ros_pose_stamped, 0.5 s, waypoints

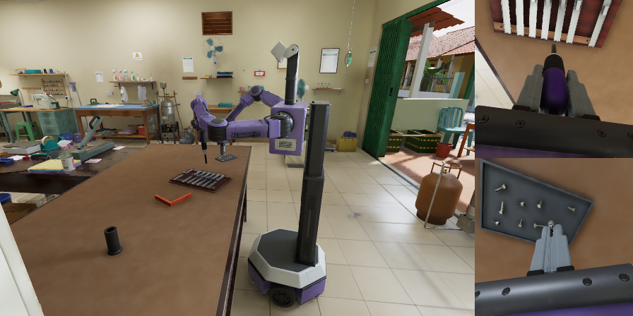R 543 -219 49, 5 2 -100, 6 100 2, 2. L 531 118 237, -2 -11 -99, 98 -19 0, 31. Base. Camera -65 1325 581, 29 -90 -33, -95 -30 0
right_pose: {position: {x: 0.5428, y: -0.2189, z: 0.0492}, orientation: {x: 0.029, y: 0.999, z: 0.008, w: 0.022}}
right_gripper: {position: 0.0019}
left_pose: {position: {x: 0.5310, y: 0.1180, z: 0.2366}, orientation: {x: 0.769, y: 0.637, z: -0.042, w: 0.036}}
left_gripper: {position: 0.0307}
base: {forward: 0.0000, left: 0.0000, turn_left: 0.000}

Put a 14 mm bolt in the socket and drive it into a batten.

right_pose: {position: {x: 0.5286, y: -0.2328, z: 0.0598}, orientation: {x: 0.376, y: 0.908, z: 0.080, w: -0.166}}
right_gripper: {position: 0.0000}
left_pose: {position: {x: 0.5250, y: -0.0262, z: 0.2450}, orientation: {x: 0.740, y: 0.657, z: -0.104, w: 0.102}}
left_gripper: {position: 0.0000}
base: {forward: 0.0000, left: 0.0000, turn_left: 0.001}
